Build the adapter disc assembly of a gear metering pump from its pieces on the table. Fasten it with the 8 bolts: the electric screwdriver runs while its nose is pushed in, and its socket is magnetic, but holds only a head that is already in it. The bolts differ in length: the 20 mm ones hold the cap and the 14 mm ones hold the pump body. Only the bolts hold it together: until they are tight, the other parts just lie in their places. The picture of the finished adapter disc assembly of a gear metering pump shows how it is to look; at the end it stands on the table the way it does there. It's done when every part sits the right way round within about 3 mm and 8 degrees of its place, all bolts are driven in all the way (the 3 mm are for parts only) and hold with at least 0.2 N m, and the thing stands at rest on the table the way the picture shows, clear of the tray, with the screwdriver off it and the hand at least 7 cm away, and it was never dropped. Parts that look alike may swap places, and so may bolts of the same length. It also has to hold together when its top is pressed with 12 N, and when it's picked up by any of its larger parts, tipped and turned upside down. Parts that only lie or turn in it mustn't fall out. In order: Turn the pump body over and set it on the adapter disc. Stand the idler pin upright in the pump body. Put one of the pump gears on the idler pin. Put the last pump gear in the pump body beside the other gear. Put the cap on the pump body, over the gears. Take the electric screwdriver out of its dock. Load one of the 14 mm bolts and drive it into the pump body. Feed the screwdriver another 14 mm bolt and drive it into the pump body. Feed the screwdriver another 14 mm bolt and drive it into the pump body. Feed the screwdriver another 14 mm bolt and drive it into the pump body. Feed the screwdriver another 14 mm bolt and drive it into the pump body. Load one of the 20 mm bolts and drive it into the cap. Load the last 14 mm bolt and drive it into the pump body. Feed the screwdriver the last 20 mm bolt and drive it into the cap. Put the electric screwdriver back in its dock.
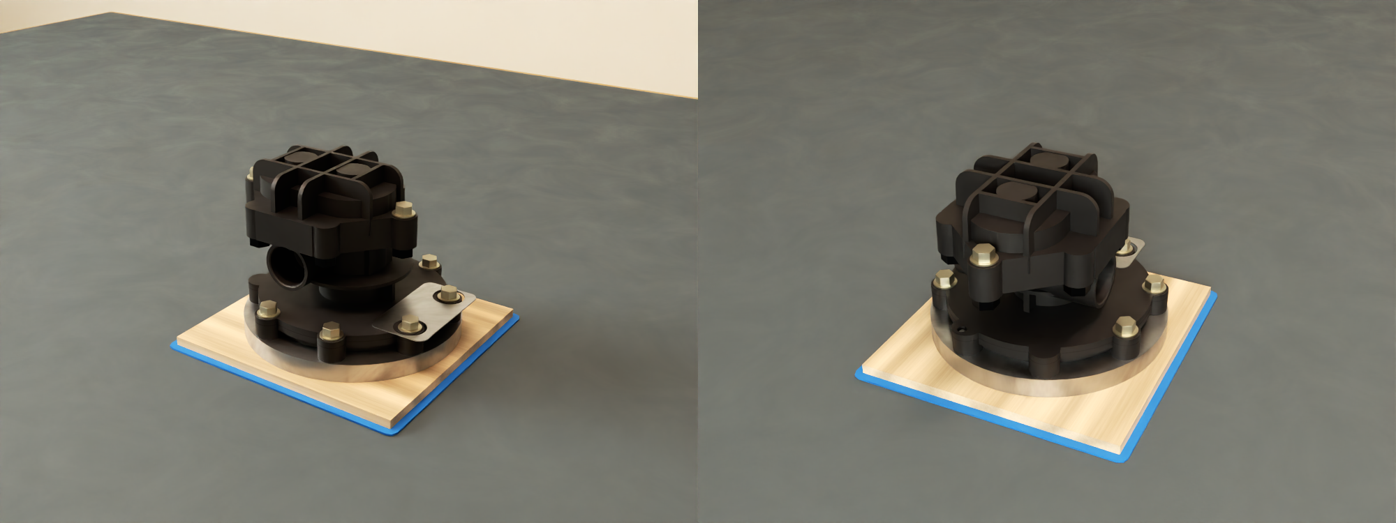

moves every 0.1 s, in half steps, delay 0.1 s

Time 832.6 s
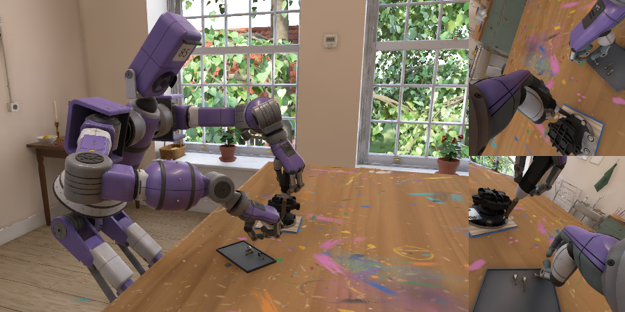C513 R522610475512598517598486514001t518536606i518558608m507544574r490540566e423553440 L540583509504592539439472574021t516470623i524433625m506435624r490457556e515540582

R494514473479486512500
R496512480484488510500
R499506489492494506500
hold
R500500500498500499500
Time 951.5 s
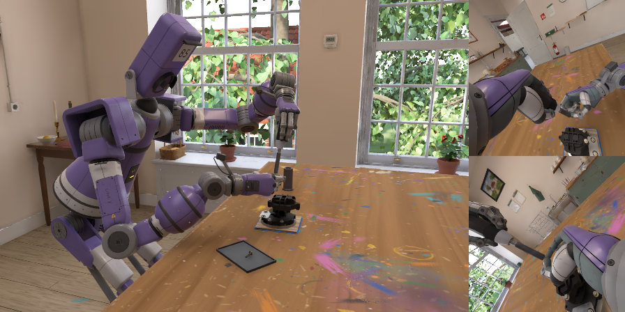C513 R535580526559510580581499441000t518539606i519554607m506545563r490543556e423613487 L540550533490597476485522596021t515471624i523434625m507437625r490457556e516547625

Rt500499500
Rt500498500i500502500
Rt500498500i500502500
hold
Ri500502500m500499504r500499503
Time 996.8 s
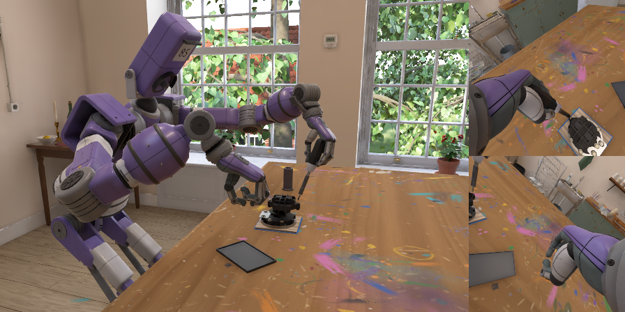C513 R508576450501600500599499490000t518536607i518558608m506543574r490540566e419564441 L565569531469595494423479560021t515471624i523433625m506437625r490457556e519544605

Lt504468486
hold
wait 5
Lt504468487
L500500500i498520493
L501506503499498502500
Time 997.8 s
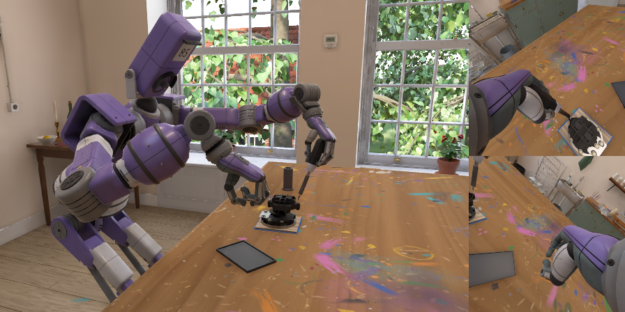C513 R508576450501600500599499490000t518536607i518558608m506543574r490540566e419564441 L565569531469595494423479560021t515471624i523433625m506437625r490457556e519544605

L503512505t504469487
L503512505m500509496
L501508503498500499500
L502506501t505470488i498519493
L500504500
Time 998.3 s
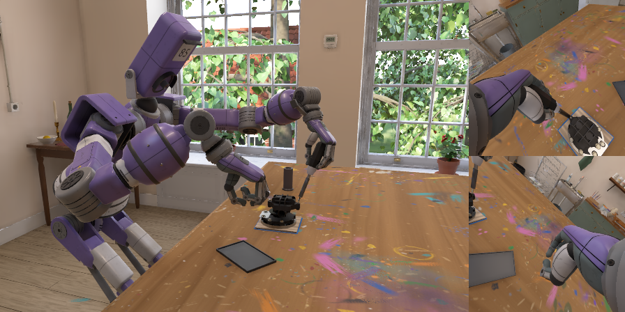C513 R508576450501600500599499490000t518536607i518558608m506543574r490540566e419564441 L565571532469595493423479560021t514471624i523433625m506437625r490457556e519546606

L500504500
L501502503
L503500503
L506500502
L506498500
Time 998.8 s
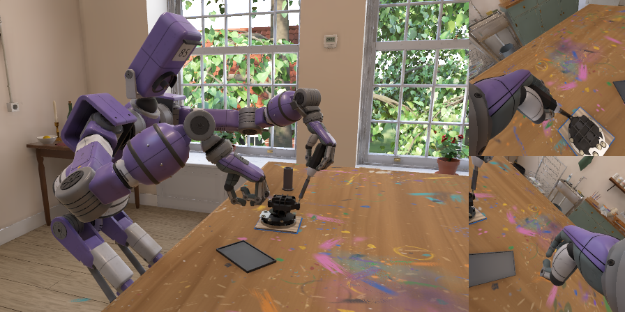C513 R508576450501600500599499490000t518536607i518558608m506543574r490540566e419564441 L566572532469595493423479560021t514471624i524434625m506437625r490457556e519547606

L500496500502500494500e500492506
L482492496504500482500t506470488
L465488493506500470500
L455490489507500466500
L453492489507500466500
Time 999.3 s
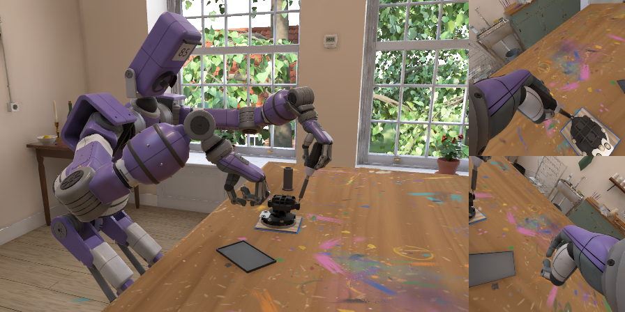C513 R508576450501600500599499490000t518536607i518558608m506543574r490540566e419564441 L563571532480598496421486559021t514471624i524434625m506437625r490457556e519547610

L458496488506500470500
L463498490506500477500
L477498494503500484500
L488498498
L496500501501500498500i497519493
